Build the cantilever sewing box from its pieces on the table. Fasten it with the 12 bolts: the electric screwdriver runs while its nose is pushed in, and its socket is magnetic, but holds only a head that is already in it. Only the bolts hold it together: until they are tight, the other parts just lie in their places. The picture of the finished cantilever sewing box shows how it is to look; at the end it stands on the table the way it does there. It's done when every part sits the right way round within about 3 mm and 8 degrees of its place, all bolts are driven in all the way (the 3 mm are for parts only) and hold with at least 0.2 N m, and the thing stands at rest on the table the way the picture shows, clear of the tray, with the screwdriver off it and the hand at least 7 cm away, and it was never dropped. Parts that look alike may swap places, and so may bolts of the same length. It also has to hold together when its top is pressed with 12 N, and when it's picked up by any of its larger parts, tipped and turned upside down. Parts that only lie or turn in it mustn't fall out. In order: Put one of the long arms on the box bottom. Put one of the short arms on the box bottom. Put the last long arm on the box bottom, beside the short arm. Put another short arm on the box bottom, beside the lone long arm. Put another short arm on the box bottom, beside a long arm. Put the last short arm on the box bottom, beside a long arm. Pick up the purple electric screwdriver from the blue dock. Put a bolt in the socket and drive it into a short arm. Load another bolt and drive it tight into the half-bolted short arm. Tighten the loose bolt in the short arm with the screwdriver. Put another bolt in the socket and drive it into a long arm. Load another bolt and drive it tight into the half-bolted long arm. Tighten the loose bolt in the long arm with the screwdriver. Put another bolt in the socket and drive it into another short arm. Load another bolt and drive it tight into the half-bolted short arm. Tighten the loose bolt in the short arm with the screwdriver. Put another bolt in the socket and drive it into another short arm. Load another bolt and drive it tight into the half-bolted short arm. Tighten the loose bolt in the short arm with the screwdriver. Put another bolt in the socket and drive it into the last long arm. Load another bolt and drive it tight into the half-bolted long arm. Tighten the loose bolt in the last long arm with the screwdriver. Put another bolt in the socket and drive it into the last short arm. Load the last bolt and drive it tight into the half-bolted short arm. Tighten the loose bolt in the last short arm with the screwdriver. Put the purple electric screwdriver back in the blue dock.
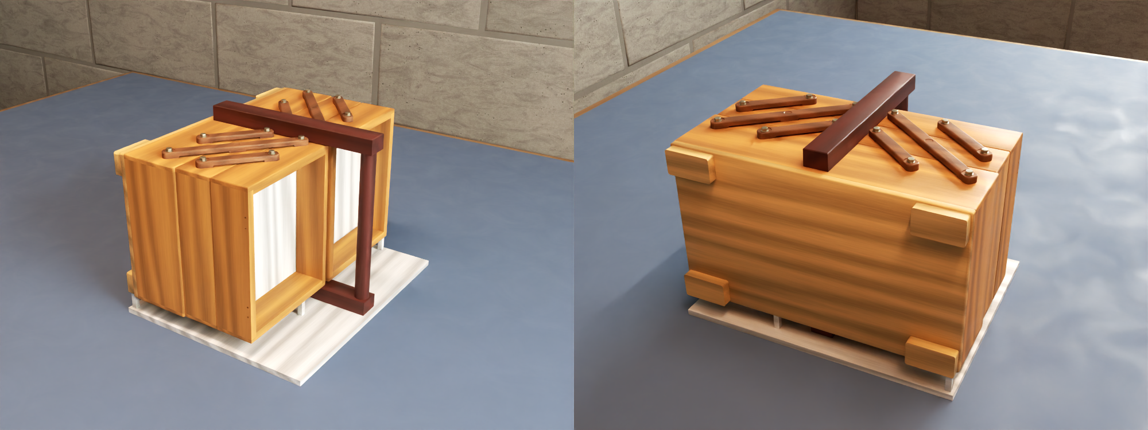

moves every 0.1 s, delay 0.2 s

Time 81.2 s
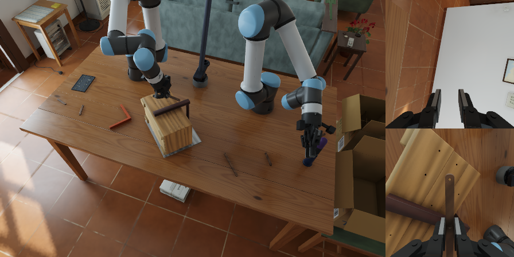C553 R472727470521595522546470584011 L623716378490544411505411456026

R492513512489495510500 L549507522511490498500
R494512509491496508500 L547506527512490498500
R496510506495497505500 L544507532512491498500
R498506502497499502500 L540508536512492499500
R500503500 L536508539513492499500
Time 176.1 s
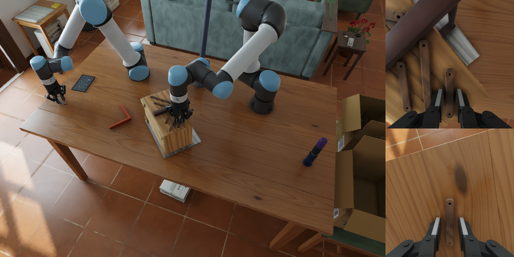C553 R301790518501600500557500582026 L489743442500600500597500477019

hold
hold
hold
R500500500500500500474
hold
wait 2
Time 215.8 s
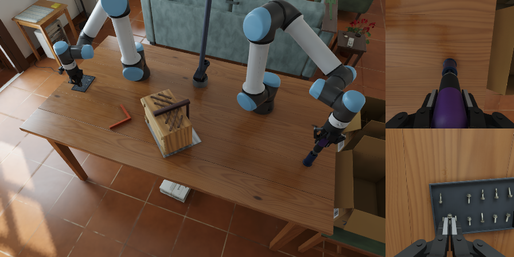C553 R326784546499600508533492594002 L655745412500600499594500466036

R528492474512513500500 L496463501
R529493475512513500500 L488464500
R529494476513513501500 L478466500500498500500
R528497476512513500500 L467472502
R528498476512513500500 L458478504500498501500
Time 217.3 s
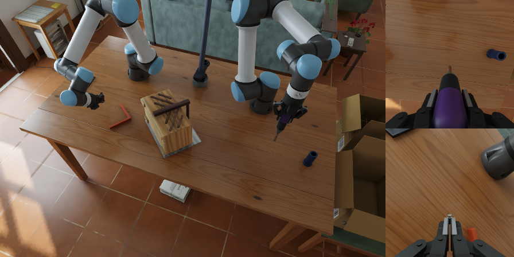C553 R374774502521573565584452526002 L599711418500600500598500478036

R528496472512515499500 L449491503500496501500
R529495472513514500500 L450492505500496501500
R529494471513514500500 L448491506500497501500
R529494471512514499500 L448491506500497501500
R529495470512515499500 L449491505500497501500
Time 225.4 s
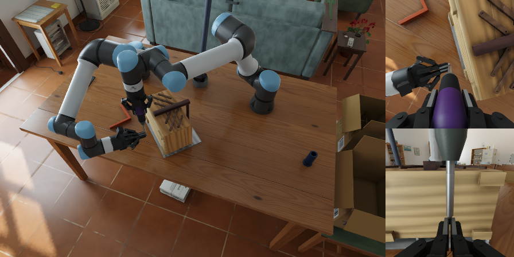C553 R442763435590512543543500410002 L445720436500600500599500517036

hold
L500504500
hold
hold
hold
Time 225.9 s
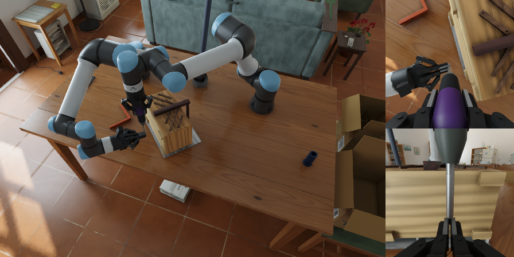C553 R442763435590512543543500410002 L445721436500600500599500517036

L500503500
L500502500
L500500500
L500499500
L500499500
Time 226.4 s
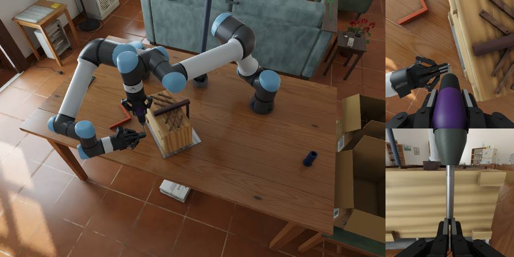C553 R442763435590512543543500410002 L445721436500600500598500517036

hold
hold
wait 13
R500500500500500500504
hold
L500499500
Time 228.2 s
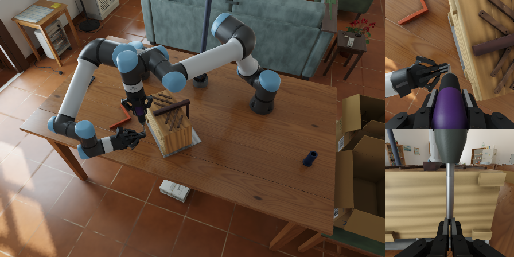C553 R442763435590512543543500410002 L445721436500600500599500517036

R497500500 L500496500
R492500500 L500493501
R483500503500501502500 L500487501
R474500507499502505500 L500480501
R466501516499503509500 L501471502
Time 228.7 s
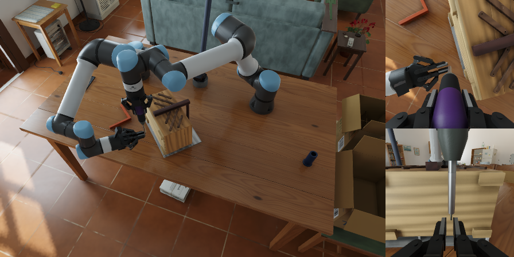C553 R440763435590512542543500410010 L445719436500600500599500517036

R461502524499504511500 L501464505
R460502531498505513500 L503460513
R462503534498505514500 L507462522
R465502536498504515500 L510467533
R466503537499504515500 L512474541
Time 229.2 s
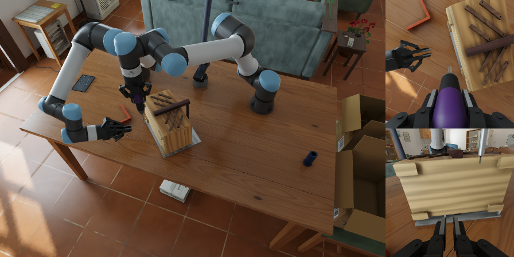C553 R420764447589529535535505406010 L446702440500600500598500517036

R466503537499505515500 L513479546500499500500
R466503537498504515500 L513483548
R466503537498504515500 L513486548
R464503537498504515500 L512489548
R464504538499504515500 L513494547
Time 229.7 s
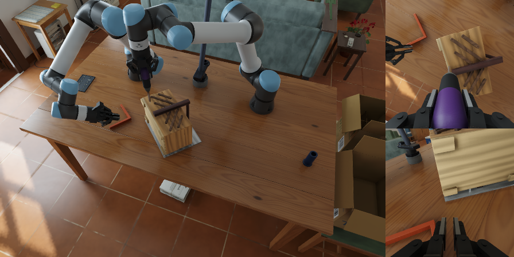C553 R401766468582552526524511403010 L453690464500600500598500518036

R466504538499504514500 L513501543
R466505539499504515500 L510509535
R465506540499504515500 L506514525
R464506539499504515500 L503517512500500500500
R463504538499504515500 L501516504
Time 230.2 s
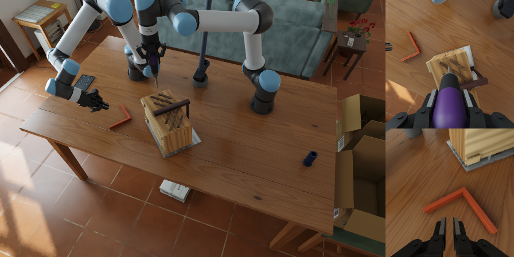C553 R381769489568572517511513401010 L459691486500600500598500518036

R463502537499504514500 L500512500
R461502538499505515500 L500507499
R463503537499504515500 L500502499
R465503537499504514500
R465504537499504514500 L500499500
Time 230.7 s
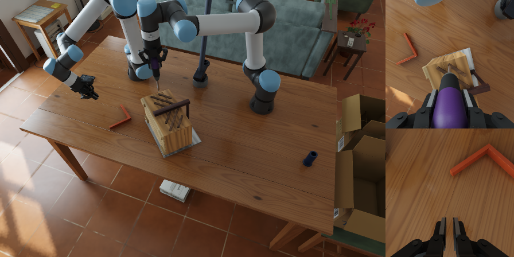C553 R361771510548587509497511401010 L460698488500600500598500518036

R464504538500504515500
R464503538500505515500
R463503539499505515500
R463506539499504514500
R465509536500504514500
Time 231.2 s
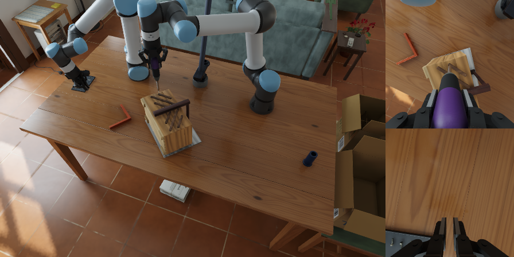C553 R342773531525597503485507401010 L459698488500600500598500518036

R469511532500504513500
R474512527500503511500
R482515519500502509500
R489516511500502506500
R494513506
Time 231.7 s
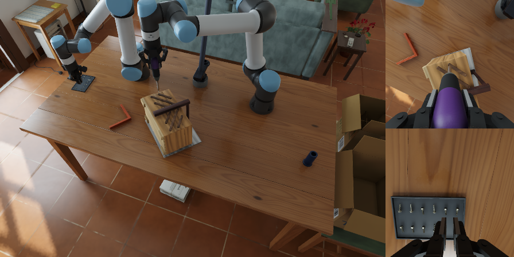C553 R325779549504600500477501403010 L459698488500600500598500518036

R497508502
R499504500
hold
R500500500500500501500
hold
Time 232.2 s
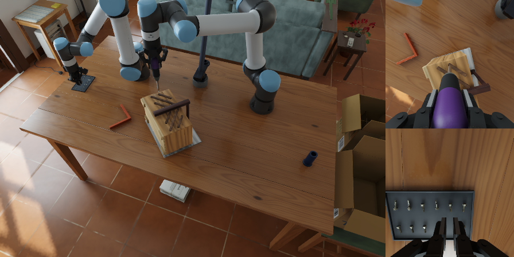C553 R323784551500600500476500403010 L459698488500600500598500518036

hold
hold
hold
hold
hold
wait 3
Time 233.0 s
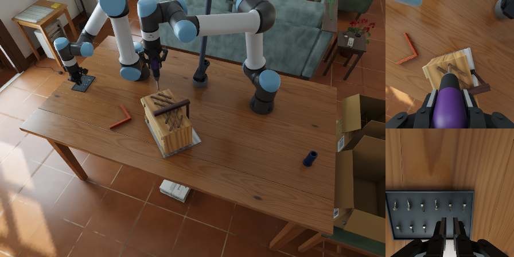C553 R323784551499600500476500403010 L459698488500600500598500518036

hold
L500500500
L500501500
L500503500
L500504500
L500504500
L500503500
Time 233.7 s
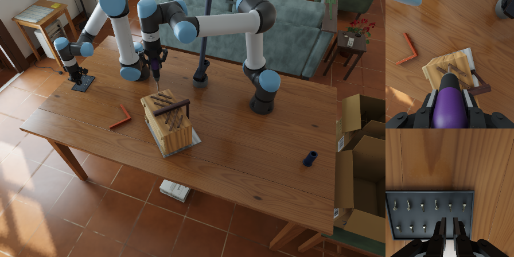C553 R323784551499600500476500403010 L459700488500600500598500518036

L500503500
L500502500
L500502500
L501502500
L500499500
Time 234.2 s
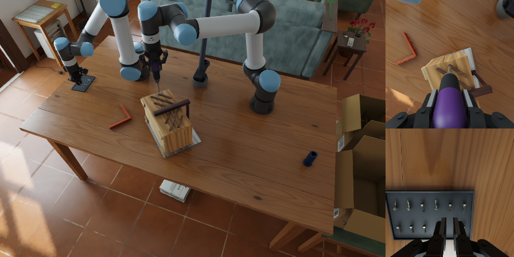C553 R323784551499600500476500403010 L459702488500600500598500518036

hold
hold
hold
hold
hold
hold
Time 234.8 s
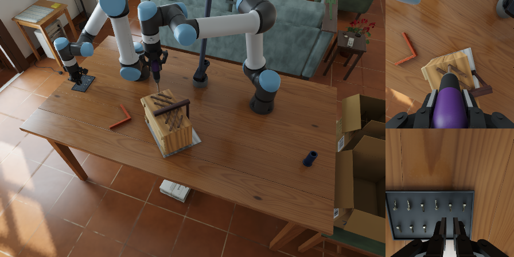C553 R323784551499600500476500403010 L459702488500600500598500518036

hold
hold
L500498500
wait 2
L500500499
L501501499
L501502500
L500501501
L500501501
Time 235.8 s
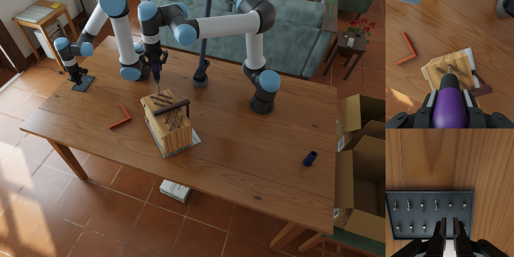C553 R323784551499600500476500403010 L460702488500600500598500518036

L500501500
L500502500
L500502500
L500502500
L500499500
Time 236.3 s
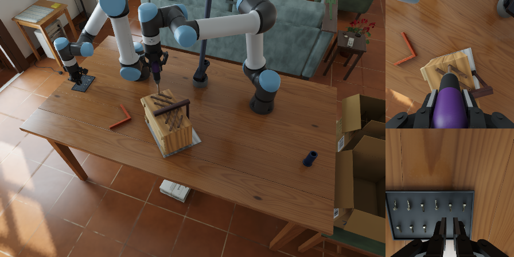C553 R323784551499600500476500403010 L460704488500600500598500518036

hold
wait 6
L500500500
L500501500
L500503500
L500505500
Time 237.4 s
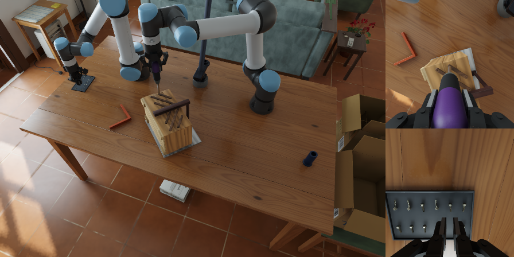C553 R323784551499600500476500403010 L460704488500600500598500518036

L500505500
hold
hold
hold
hold
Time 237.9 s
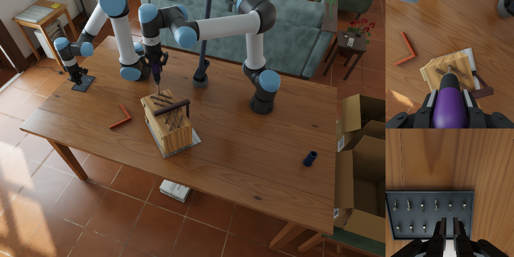C553 R323784551499600500476500403010 L460704488500600500598500518036

hold
hold
hold
hold
hold
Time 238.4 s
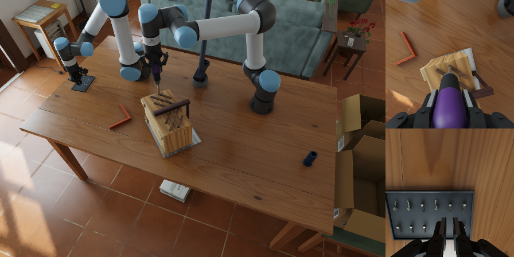C553 R323784551499600500476500403010 L460704488500600500598500518036

hold
hold
hold
hold
hold
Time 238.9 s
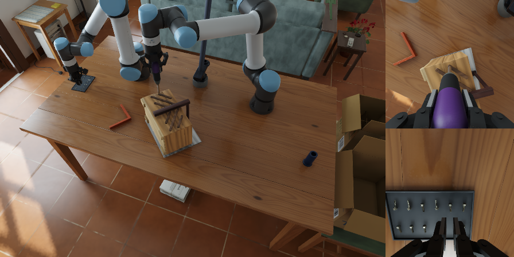C553 R323784551499600500476500403010 L460704488500600500598500518036

hold
L500503500
L500504500
hold
hold
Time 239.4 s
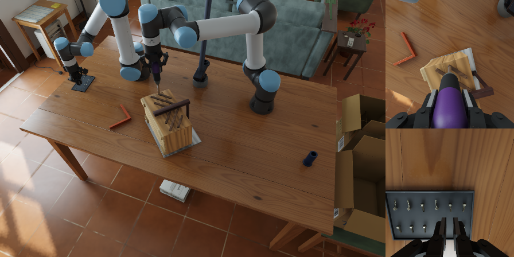C553 R323784551499600500476500403010 L460704488500600500598500518036

hold
hold
hold
hold
hold
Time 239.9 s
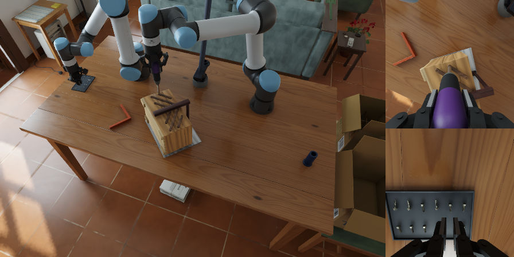C553 R323784551499600500476500403010 L460705488500600500598500518036

hold
hold
hold
hold
hold
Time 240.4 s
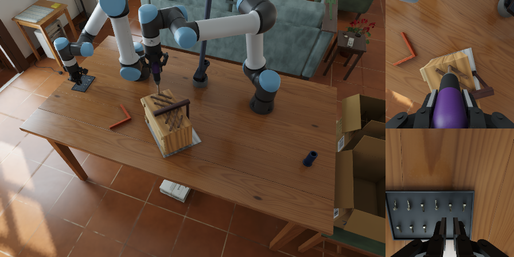C553 R323784551499600500476500403010 L460705488500600500598500518036

hold
hold
hold
hold
hold
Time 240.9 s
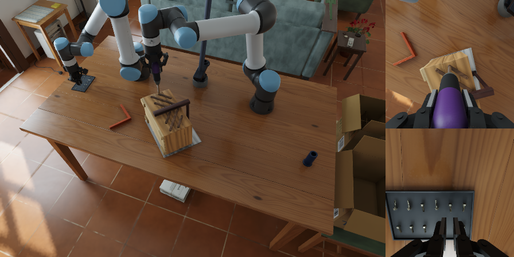C553 R323784551499600500476500403010 L460705488500600500598500518036

R501501500
R502502499500499500500
R503503499500498500500
R503504499500498500500
R503504498500498500500
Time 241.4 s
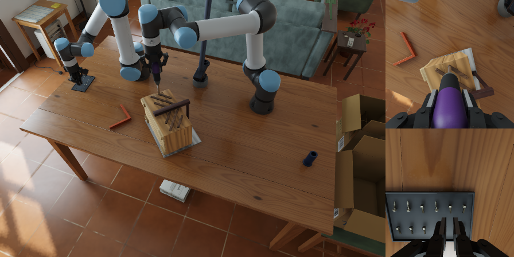C553 R323784551499600500477500403010 L460705488500600500598500518036

R503504498500498499500
R502504499
R501504500500499500500
R501505500
R500505500
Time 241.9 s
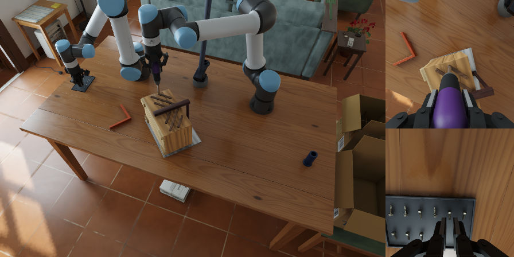C553 R325787550500600500480500402010 L460705488500600500598500518036

R500505500
R500505500
R500505500
R500504500500500500490
R500500500 L500499500
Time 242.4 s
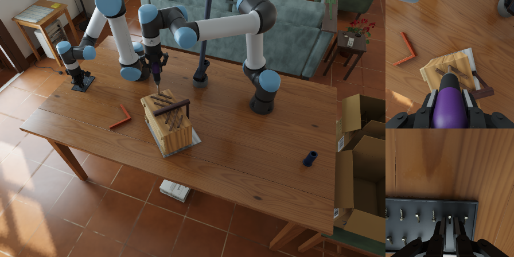C553 R325789550500600500480500402010 L460705488500600500598500518036

hold
hold
hold
hold
hold
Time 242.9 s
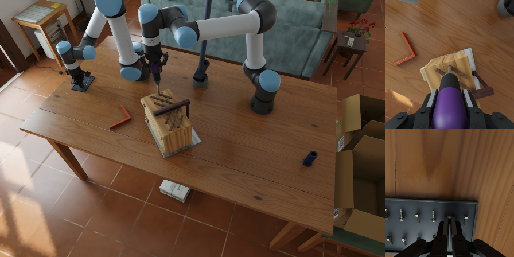C553 R325789550500600500480500402002 L460704488500600500598500518036

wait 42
R501499499 L500499500
R503496498500500499500 L500497500
R508492494500500497500 L500493500
R516488488499500494500 L500487500
R526485481498499490500 L493483497
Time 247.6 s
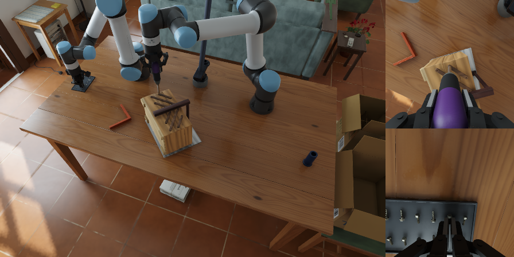C553 R325788550501600500480500402002 L460704488500600500598500518036

R534484475498499486500 L482484491
R538485471498499483500 L471488483
R538488470497499482500 L462491477
R538490469497499481500 L457497476
R540490468497499481500 L456503477
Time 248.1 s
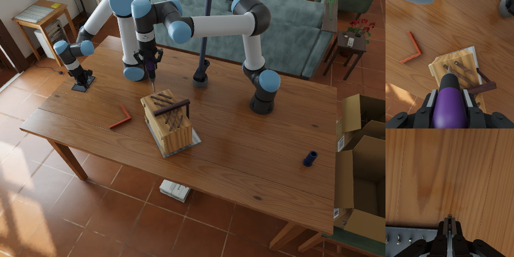C553 R340781539520598498482502402002 L452697484500600500598500518036

R542491467497499481500 L459511479
R542492466496499481500 L466519482
R541492466496499481500 L476526486
R542492468497499481500 L485529491
R543491469497499482500 L494525496
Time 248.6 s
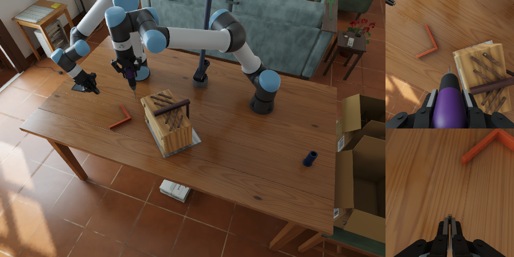C553 R362776521550586495485503401002 L430701473501600500598499518036

R543492468497500482500 L500519498
R542493467497500481500 L502513499
R539493468496500481500 L502508501
R537493469496500482500 L501504502
R539492470497500481500 L501501501
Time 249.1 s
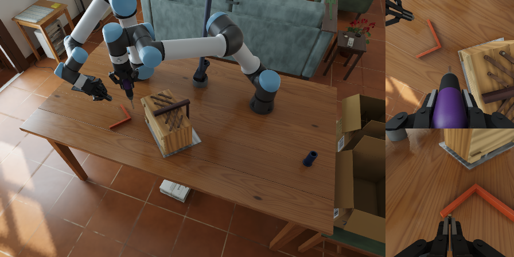C553 R386771503576565493488503401002 L427714470500600500598500518036

R539492471497500481500
R539493470497500482500
R538493470497500482500
R537493471497500483500
R531494474498500485500
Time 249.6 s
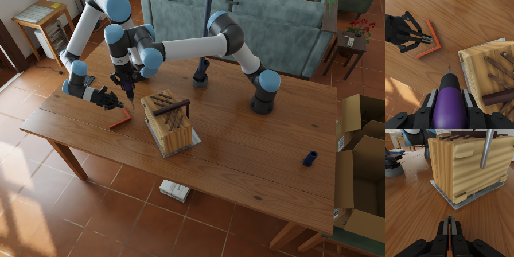C553 R407767487593537492491502400002 L427715470500600500598500518036

R525495477498500488500
R517496483498500491500
R510497490499501494500
R505499495
hold
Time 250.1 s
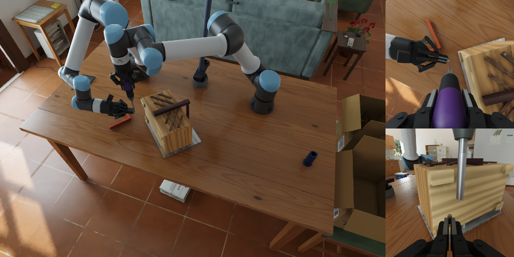C553 R423764474599514493493500400002 L427715470500600500598500518036

hold
R500500500
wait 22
L500500500
L499506503
L499511506
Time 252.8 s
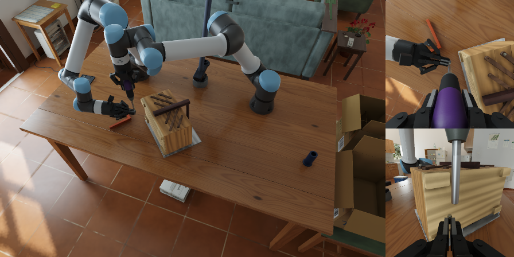C553 R424763473599511491491500400002 L427715470500600500598500518036

L500511505
R500499500 L500506502
L500504500
L500503500
L500504500
